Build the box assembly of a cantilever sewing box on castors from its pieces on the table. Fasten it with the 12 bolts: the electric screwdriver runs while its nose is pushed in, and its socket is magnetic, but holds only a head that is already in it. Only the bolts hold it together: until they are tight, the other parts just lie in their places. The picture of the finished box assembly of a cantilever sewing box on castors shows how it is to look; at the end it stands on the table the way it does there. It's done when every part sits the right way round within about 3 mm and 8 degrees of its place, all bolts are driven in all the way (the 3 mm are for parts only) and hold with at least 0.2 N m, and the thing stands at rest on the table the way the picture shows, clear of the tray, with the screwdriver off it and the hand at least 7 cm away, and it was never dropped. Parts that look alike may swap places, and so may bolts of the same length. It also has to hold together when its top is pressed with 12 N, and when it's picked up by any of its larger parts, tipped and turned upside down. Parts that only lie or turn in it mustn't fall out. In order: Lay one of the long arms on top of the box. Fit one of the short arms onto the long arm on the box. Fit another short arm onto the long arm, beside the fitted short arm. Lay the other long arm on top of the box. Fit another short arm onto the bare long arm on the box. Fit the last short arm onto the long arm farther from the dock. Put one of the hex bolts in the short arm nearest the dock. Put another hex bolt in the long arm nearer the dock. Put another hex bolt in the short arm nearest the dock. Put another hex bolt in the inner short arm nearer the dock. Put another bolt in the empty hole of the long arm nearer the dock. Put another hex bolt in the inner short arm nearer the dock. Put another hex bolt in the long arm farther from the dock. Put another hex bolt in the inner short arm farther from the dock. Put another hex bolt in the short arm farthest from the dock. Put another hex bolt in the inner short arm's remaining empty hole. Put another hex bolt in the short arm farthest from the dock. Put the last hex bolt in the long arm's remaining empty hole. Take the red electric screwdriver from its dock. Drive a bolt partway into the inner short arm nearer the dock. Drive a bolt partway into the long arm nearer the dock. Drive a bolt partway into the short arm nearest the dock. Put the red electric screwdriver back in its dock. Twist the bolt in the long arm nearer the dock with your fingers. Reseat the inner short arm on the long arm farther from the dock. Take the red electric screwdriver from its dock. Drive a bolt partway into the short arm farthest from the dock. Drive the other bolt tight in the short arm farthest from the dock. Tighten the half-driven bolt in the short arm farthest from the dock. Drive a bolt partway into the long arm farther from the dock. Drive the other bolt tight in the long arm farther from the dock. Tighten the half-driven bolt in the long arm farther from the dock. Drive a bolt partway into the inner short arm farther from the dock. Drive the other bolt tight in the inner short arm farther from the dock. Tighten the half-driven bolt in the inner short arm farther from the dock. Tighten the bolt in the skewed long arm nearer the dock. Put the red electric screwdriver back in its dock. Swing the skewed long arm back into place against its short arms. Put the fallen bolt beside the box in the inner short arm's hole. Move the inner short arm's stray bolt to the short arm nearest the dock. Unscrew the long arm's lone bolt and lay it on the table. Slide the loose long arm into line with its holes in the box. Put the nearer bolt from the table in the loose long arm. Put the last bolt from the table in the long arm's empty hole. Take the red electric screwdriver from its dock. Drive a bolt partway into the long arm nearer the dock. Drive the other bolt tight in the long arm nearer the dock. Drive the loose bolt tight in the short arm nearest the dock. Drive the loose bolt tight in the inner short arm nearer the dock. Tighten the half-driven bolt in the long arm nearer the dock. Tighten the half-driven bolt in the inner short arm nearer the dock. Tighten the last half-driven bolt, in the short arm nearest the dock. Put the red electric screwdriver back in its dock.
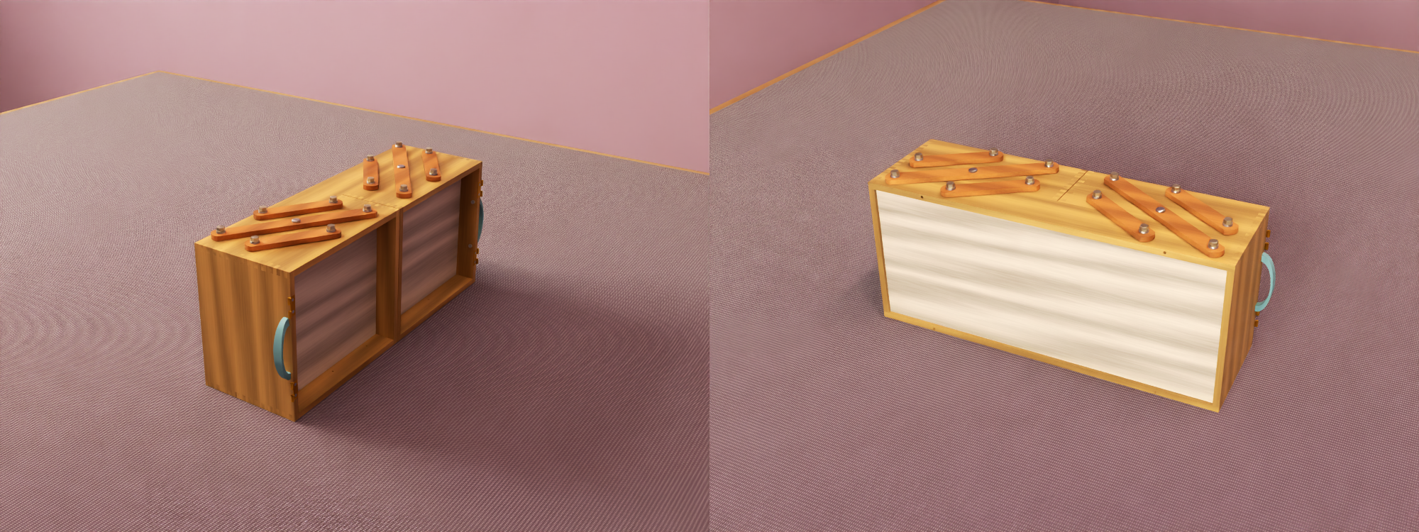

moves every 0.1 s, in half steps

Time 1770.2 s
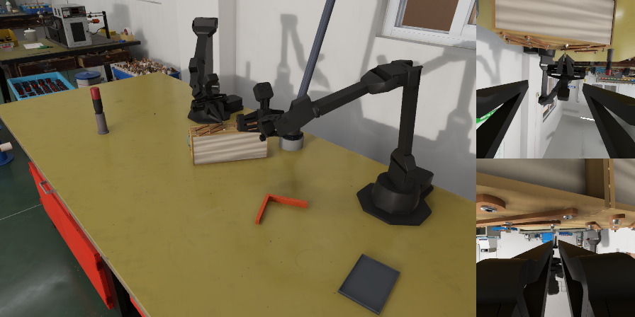C530 R491628532556539427577507563006 L511616505466537587406494466066

R505502498493500506500
R505504498494500504500
R504506500
R506506501
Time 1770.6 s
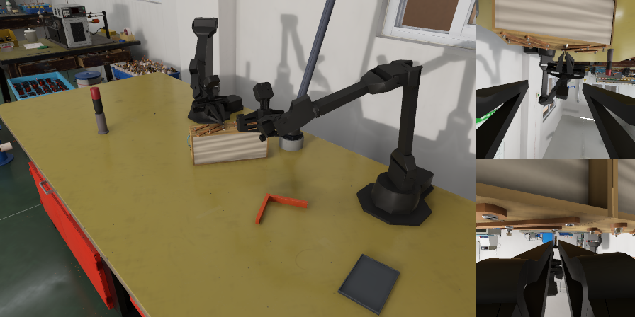C530 R491630532555539426577510563006 L511616505466537587406494466066

R506504501496498498500
R506502501
hold
hold
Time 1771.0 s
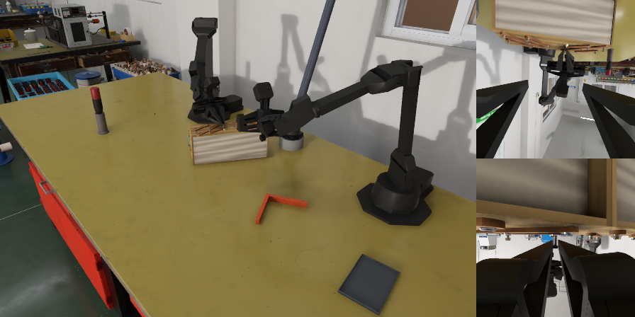C530 R491631532555538426577510563006 L511616505466537587406494466066

hold
hold
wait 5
R502486496496500500500
R499474493494500499500
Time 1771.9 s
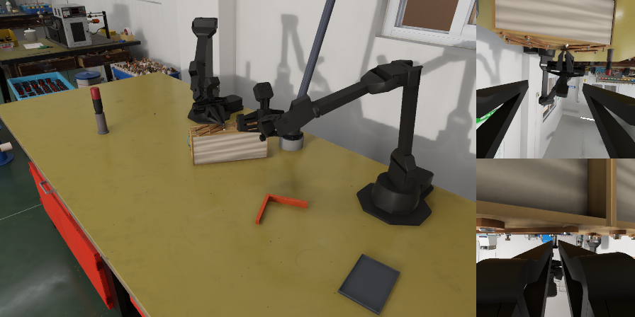C530 R491631532556538426577510563006 L511616505466537587406494466066

R495470491
R493466490
R492472492494502499500
R492478492494502499500
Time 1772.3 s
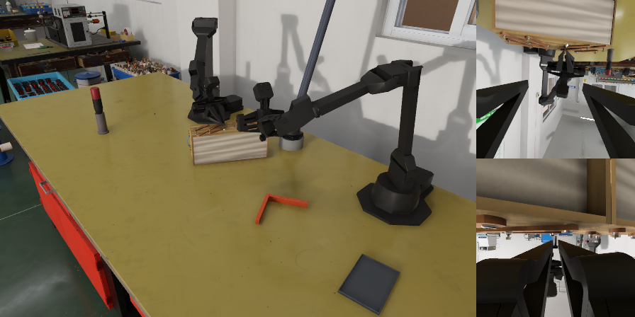C530 R491630532556539427577509563006 L511616505466537587406494466066

R494488495
R494494495
R495498498
hold
